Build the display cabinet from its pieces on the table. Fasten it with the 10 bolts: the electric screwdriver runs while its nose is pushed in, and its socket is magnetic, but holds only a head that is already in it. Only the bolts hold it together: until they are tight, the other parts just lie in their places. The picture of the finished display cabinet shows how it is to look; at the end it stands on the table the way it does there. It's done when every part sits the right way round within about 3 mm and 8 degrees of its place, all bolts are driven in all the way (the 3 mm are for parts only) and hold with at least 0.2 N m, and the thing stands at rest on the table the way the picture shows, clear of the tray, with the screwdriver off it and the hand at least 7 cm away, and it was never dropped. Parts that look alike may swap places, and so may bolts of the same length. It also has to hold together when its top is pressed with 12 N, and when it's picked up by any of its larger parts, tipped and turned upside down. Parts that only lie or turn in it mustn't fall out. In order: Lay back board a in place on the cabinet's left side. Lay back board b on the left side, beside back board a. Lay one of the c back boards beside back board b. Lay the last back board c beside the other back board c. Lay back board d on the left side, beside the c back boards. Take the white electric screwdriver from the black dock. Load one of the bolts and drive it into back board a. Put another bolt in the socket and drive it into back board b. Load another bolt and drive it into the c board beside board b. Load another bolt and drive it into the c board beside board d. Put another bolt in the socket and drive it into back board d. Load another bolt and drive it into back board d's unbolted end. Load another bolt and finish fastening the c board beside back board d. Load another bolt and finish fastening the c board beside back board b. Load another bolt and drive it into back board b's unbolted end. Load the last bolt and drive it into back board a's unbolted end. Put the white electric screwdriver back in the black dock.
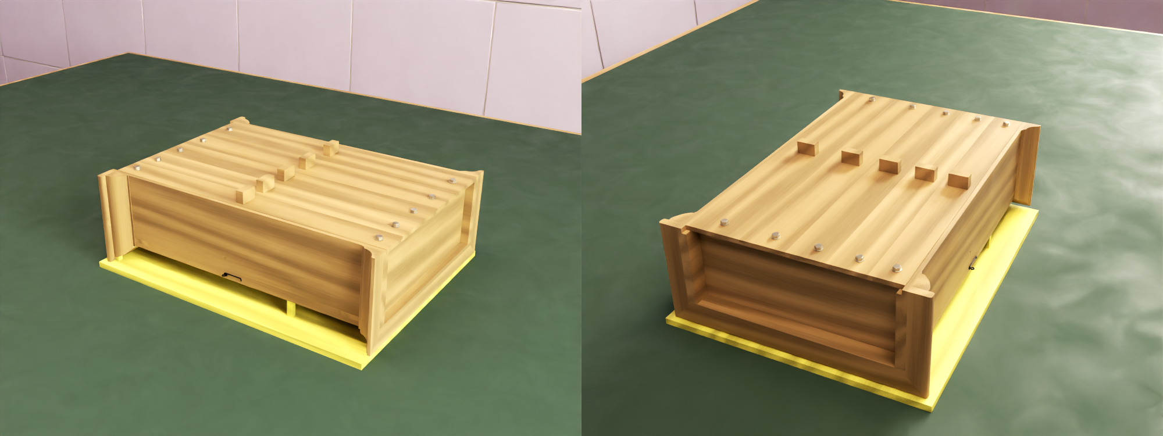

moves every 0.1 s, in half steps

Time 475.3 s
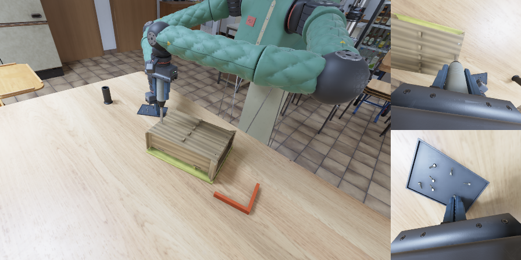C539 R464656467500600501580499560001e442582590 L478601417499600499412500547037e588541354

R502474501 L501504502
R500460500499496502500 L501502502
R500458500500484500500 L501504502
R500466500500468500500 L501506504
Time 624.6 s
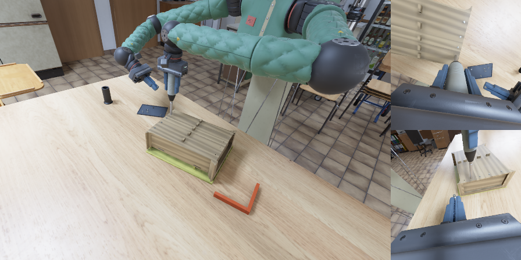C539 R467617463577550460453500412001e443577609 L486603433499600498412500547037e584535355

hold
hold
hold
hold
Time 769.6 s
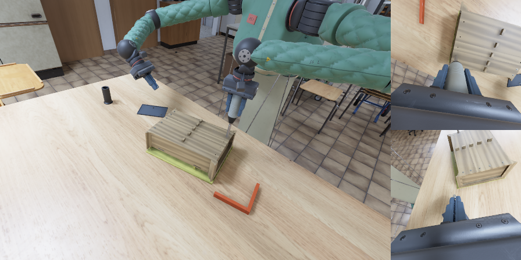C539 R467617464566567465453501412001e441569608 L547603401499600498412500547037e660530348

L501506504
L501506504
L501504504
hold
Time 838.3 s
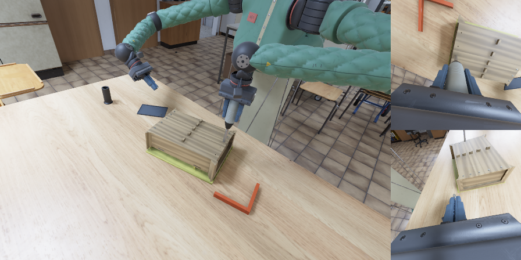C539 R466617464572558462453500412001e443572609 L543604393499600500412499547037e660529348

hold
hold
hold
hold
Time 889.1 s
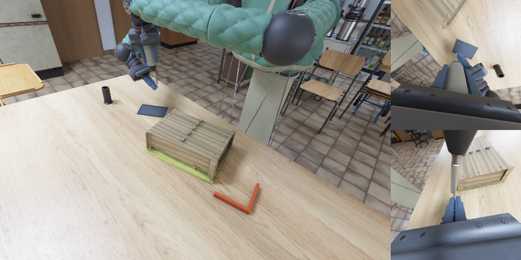C539 R466616464572558462453500412001e443570609 L462582454514596526401515497037e559526368

Re497516487 L502514499
L500498500
L504498501499500502500
L509502504495500503500
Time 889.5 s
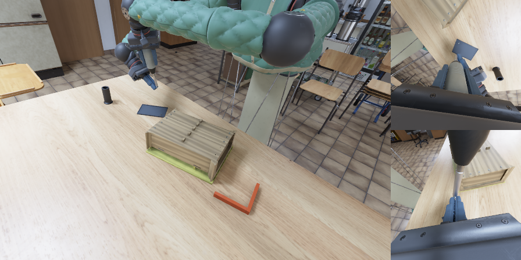C539 R466617464572558462453500412001e443571609 L462584454514595527401516495037e559527368

L510492511488500505500
L514488524478500511500
R502496501 L520490534471500515500
L522492535468500518500
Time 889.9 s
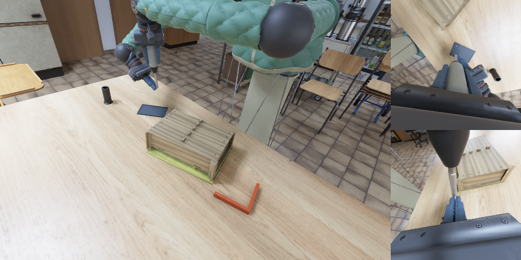C539 R466617464572558462453500412001e443572609 L464584459506599512401507493037e556521370

L518496527476506514500
L509498513488520507500
L504500501498532501500
L502498499502536501500
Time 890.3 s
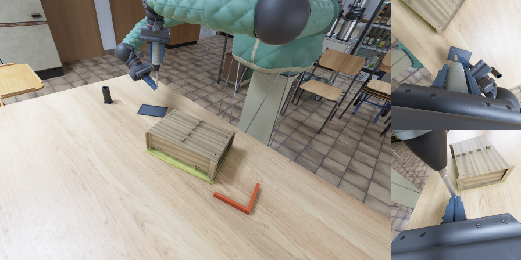C539 R466617464572559462453500412001e442572609 L466584463500600499400500506037e553516372

L504496499502538501500
L504496501500536500500e495506503
L503496503502536501500
L504496501502536501500
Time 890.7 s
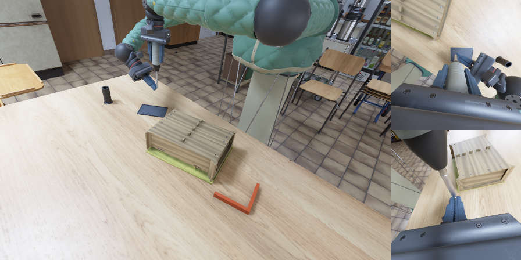C539 R466617464572559462453500412001e442572609 L466584462500600499406500534037e554517372

L504496499502536501500
L504498499500536500500e495508503
L504498499500536500500
L502498501502536501500
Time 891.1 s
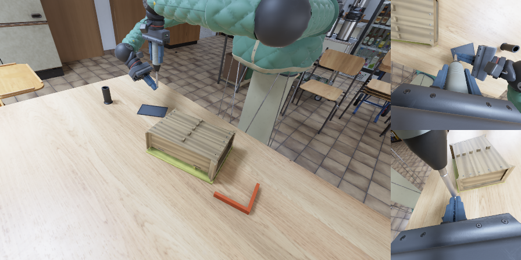C539 R466617464572558462453500412001e442571609 L466584462500600499419500559037e554517372

L502498501502536501500
L502496501500536500500e495506503
L504496501500536500500
L504496499499536502500
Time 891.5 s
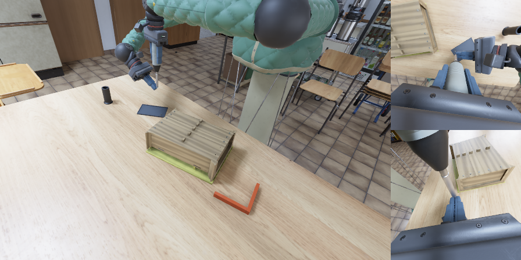C539 R466617464572558462453500412000e443572609 L466584462500600500438500579037e554518372

L504494499501536502500
L502494499502536501500
L502494501500530500500e493504504
Re500506485 L502496501
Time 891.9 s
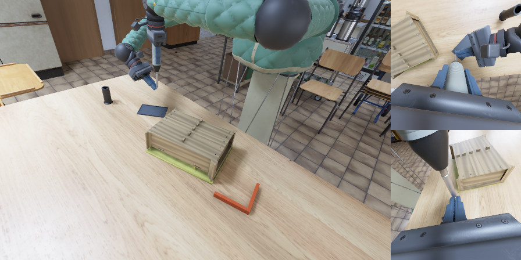C539 R466617464572558462453500412001e443571609 L466584462500600500459500591037e554518372

L504498501
hold
hold
hold
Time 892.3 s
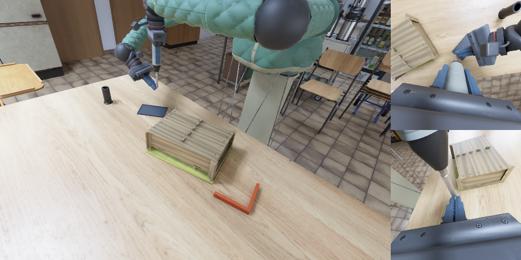C539 R466617464572558462453500412001e442571609 L466584462499600500462500592037e554518372

hold
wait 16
R502496499500500500514
R502496499500500500508
L504496501502502501500
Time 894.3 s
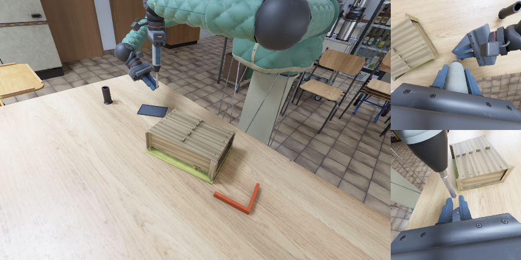C539 R466617464572558462453500412012e442571609 L466584462499600500462500592037e554519372

R504498501 Le495500505
hold
R495496503 L509488496
R485494509 L520482493
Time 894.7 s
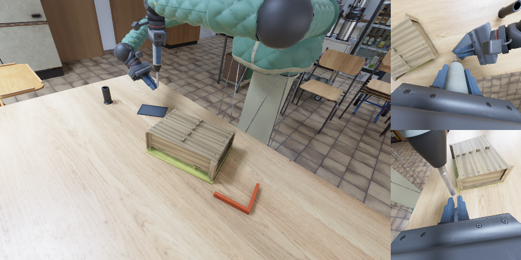C539 R465617464572558462453500412009e442572609 L467583462499600500463499593037e555517371

R482504514502498501500 L532480480500498500500
R485518519503494503500 L545480464498496499500
R500528515506480516500 L555484450500492500500
R517532507511462530500 L562488440500488500500e567502460
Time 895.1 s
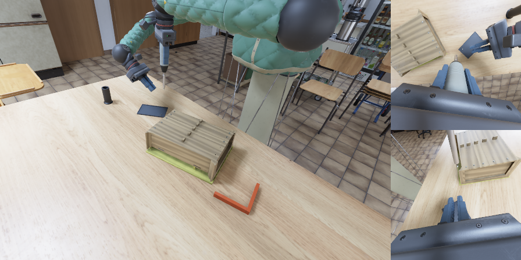C539 R463622468570565472463500407009e442571608 L477581453499600500458500591037e565516365

R523530500513448539500 L564492430500484500500
R519528499509444544500 L561492427500482500500
R515528500505444545500 L562494430500480500500e580504465
R510524501500446546500e486472430 L563494434500480500500
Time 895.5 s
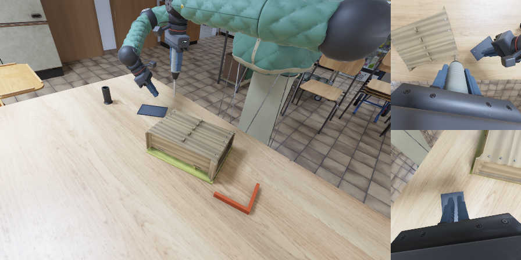C539 R465628468555584499499499400009e438566593 L489580439499600500448499585037e583516355

R508524500496444547500 L563498434500480500500
R505520497491444543500 L561502433500478500500
R507526496487444542500 L566508431499478498500
R504522493483446541500 L566502431499478498500
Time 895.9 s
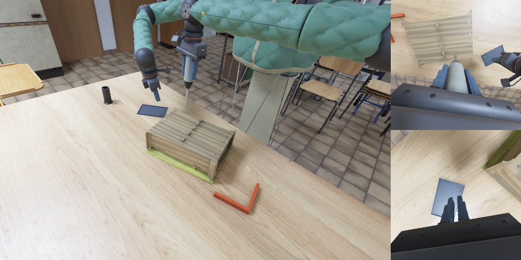C539 R466635467517598508545500411009e436560585 L505582422499600500433500574037e604517349

R504524493478446538500 L565502434500478500500e589510484
R502522494474446535500e498496506 L562504440500478500500
R500522494468444533500 L562506440500478500500
R500520492466446528500 L561506442498480499500
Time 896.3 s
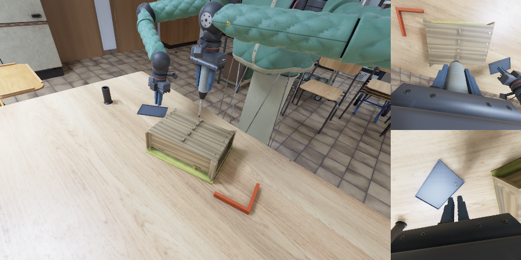C539 R466641464491599489578500438009e436559587 L519584407499600500421499561037e626519346

R504526493467452522500 L561512442498482499500
R504524493470456519500 L558512439500482500500
R505526495474464512500 L553514440500484500500
R505526497480474507500 L550516445500486500500e561508506
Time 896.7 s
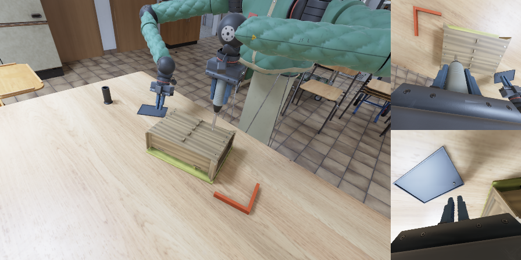C539 R466647462487593465594500465009e437562596 L531588393499600500414499551037e647522346

R500524500486484505500 L543516456501490498500
R499522502 L538514465498494499500
R501514502 L529516477498496499500
R501502502 L516514488
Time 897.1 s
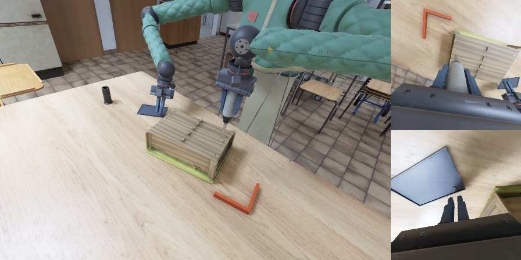C539 R466651462487591461595500469009e439564598 L539593385499600499412500547037e658524347

L505508497
L501500502
hold
hold
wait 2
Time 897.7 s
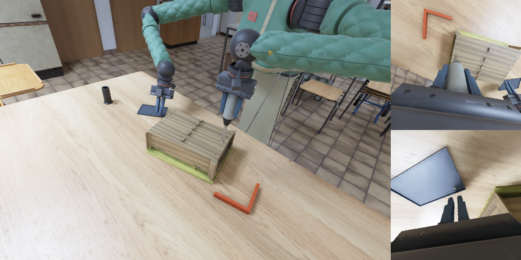C539 R466651462487591461595500469009e439564599 L539594385499600499412500547037e659524347

hold
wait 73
R501498502502500499503
R505504512511496497500
R509510519525492492500
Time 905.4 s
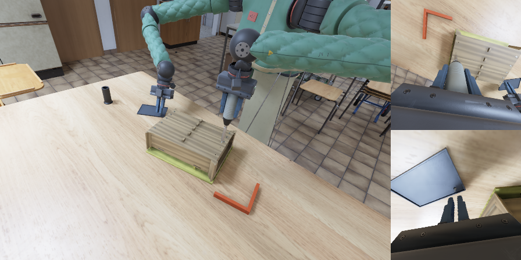C539 R466651462488592462595500470009e438563597 L539594385499600499412500547037e659524347

R512518526542490488500
R512520526551488487500
R509518519542490488500
R507512512529494493500
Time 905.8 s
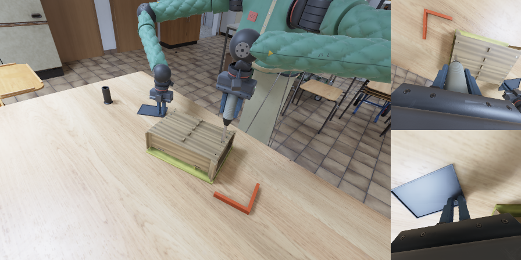C539 R469656467499600494598500478012e436559584 L539594385499600499412500547037e659524347

R502504509515496498500
R500500506504498499497
hold
hold
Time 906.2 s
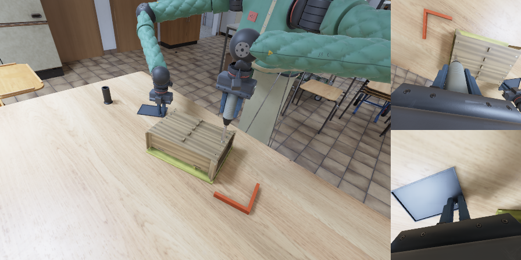C539 R469657468500600500598500480008e436558581 L539594385499600499412500547037e659524347

R502498501500500500497
hold
hold
hold
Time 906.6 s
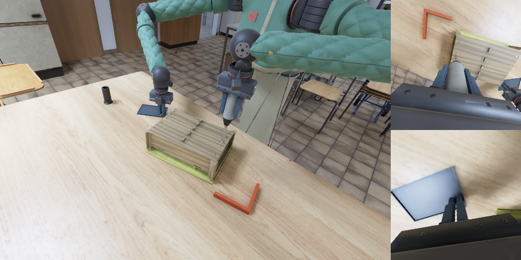C539 R469657467500600500598500480006e436558581 L539594385499600499412500547037e659524347

hold
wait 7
R498498506
R497498512
R496498515
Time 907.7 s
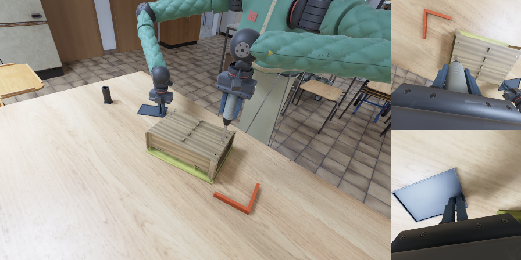C539 R469657469500600500598500480006e436558582 L539594385499600499412500547037e659524347

R494498515
R493498517
R496500515
R497500512
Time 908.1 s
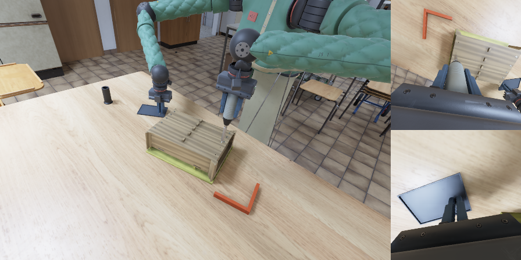C539 R467657472500600500598500480006e436558585 L539594385499600499412500547037e659524347

hold
R501500502500500500506
hold
hold
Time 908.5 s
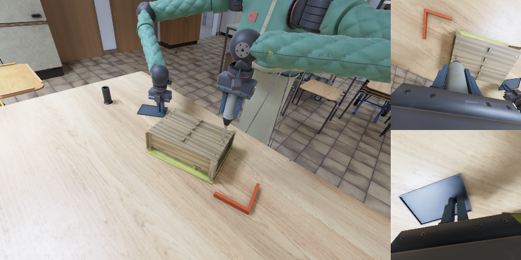C539 R467657472500600500598500479012e436558585 L539594385499600499412500547037e659524347

hold
R501494502
R501488502
R502484501
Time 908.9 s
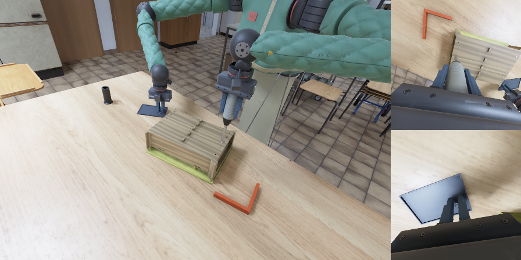C539 R467656472500600500598500480012e436557585 L539594385499600499412500547037e659524347

R502484501
R499488502
hold
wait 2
R501496502
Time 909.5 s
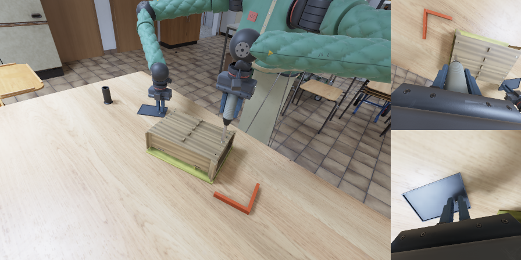C539 R467654472500600500598500480012e435556586 L539594385499600499412500547037e659524347

hold
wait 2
R499496502
R501488498500504500500
R498480493500512500503
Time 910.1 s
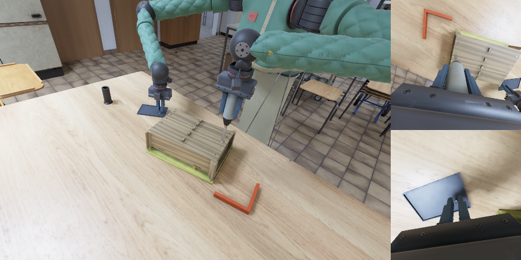C539 R467653471500600501598500478012e435556585 L539594385499600499412500547037e659524347

R493480486500522500500
R489484480500530500500
R489490478500532500495
R494500484500524500500
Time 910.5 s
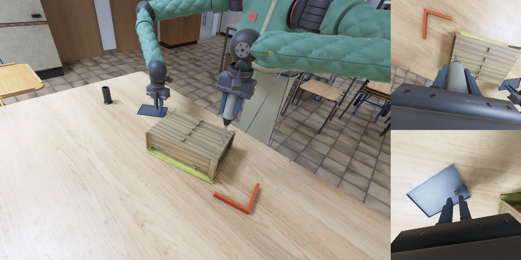C539 R465650467501600501591500459015e435556583 L539594385499600499412500547037e659524347

R496512493499514502500
R498514499
R501506502
R501500502
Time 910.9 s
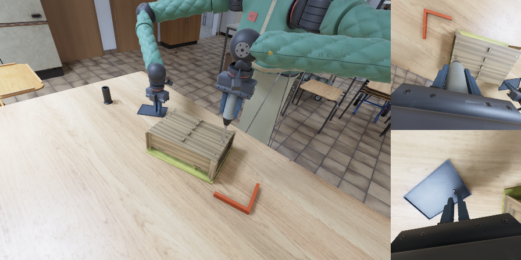C539 R465653466500600501589500454010e436558581 L539594385499600499412500547037e659524347

hold
hold
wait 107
R503500505500502500500 L501500502
R504506507500504500500 L499506502
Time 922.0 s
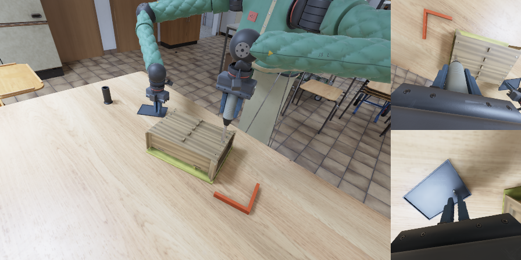C539 R465653466500600501588501453010e436558581 L539594385499600499412500547037e659524347

R504512507498504499500 L500512500
R502514507498504499500 L502518501
R500512506 L503516503
R501508504 L501510502
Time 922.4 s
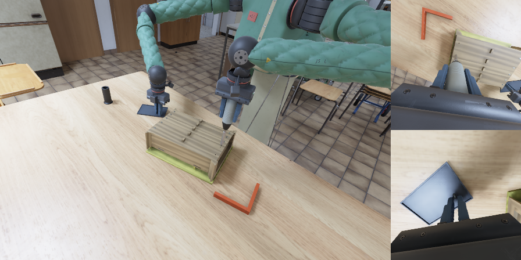C539 R465656467500600500587500451010e436560582 L539599385500600499412500547037e659526347

L503502505
R501498502500500500490 L502498507
L499496504
R499498502 L496496499
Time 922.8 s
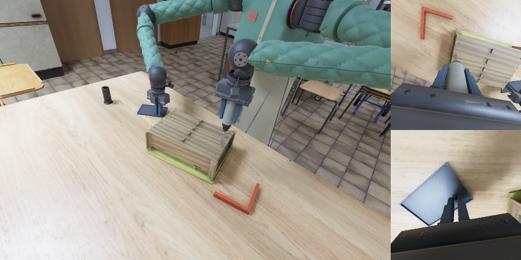C539 R466657467500600500587500451010e436561582 L539600385499600499412500547037e658526347

L499498498
L506496500
L505496503
L500494508
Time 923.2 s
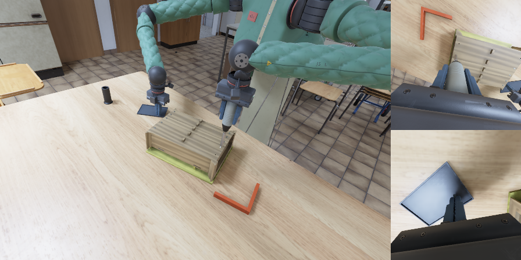C539 R465657467500600500587500451001e436561582 L539600384499600500412499547037e659527347

L497496503
L499496498
L504496501
L509494506
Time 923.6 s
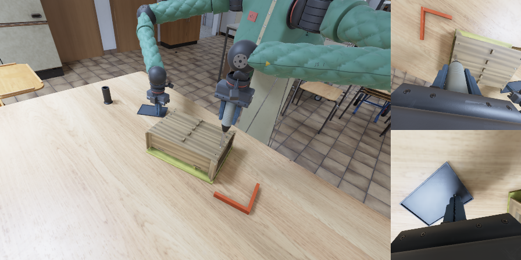C539 R465657467500600500587500451001e436560582 L539601384499600500412499547037e659527347

hold
L501496504
hold
L499496502
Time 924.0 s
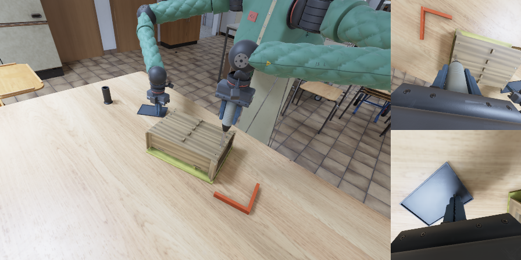C539 R465657467500600500587500451001e436561582 L539601385499600499412499547037e659527347

hold
hold
hold
hold
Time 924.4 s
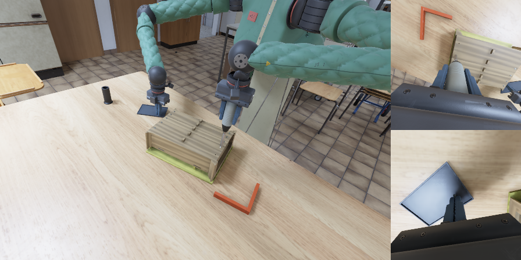C539 R465657467500600500587500451001e436560582 L539601385499600499412499547037e659527347

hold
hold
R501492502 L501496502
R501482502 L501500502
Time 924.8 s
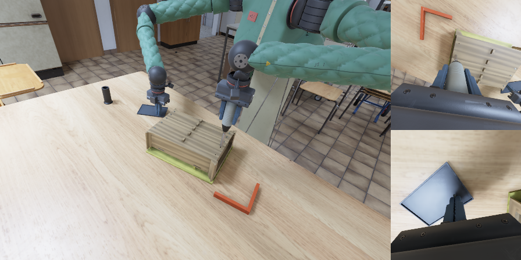C539 R465656467500600500587500451001e436560582 L539601385499600499412499547037e659527347

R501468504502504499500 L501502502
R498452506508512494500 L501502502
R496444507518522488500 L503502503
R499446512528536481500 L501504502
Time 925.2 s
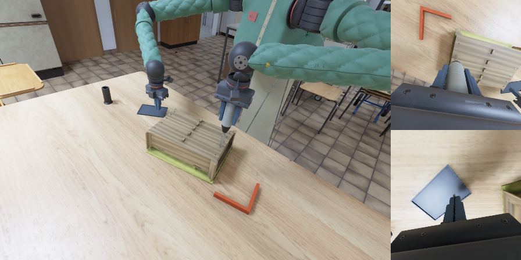C539 R465647468505600507582500443001e435556582 L539602385498600499412499547037e659527347

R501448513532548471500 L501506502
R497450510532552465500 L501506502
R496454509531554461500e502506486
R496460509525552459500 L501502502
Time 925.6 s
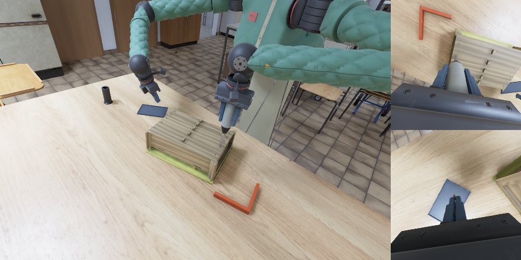C539 R465637471535591523554500416002e435556579 L539603385499600499412499547037e659528347

R492458506521552458500
R488460505518554455500
R484462504512554454500
R481462503507554452500 L501502502
